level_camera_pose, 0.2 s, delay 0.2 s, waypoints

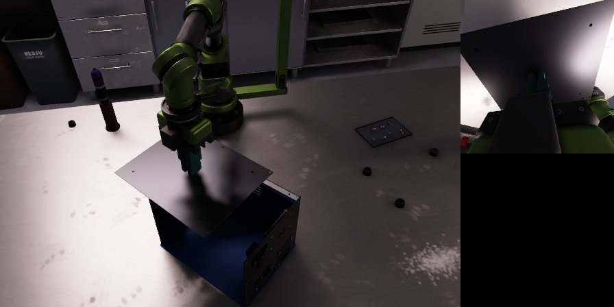R -99 548 546, 1 100 0, -76 1 65, 7. Camera 1587, -3 69 72, 100 4 0
R475637387501600500424501565007

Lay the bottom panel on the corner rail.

R496644379501600499424501565000
